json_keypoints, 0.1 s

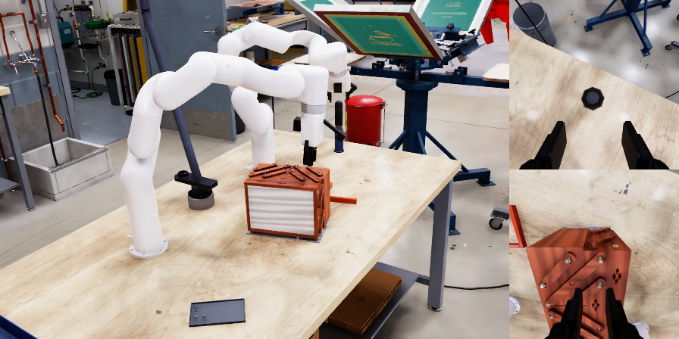R 474 24 279, -9 -2 -100, 28 -96 -1, 26. L 219 688 270, -22 45 -87, 90 44 0, 62. Camera 1299 -1315 907, -57 73 -39, 80 59 -7
{"right": {"points": [485.5, 26.6, 398.8, 467.8, 46.3, 279.5, 480.6, 1.9, 279.2]}, "left": {"points": [245.9, 634.0, 373.6, 256.5, 705.8, 269.6, 182.3, 669.9, 269.8]}}

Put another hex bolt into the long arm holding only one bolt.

{"right": {"points": [492.5, -15.2, 391.2, 483.8, 8.3, 271.6, 489.3, -37.6, 271.2]}, "left": {"points": [246.0, 633.8, 373.7, 256.6, 705.7, 269.7, 182.4, 669.7, 269.9]}}
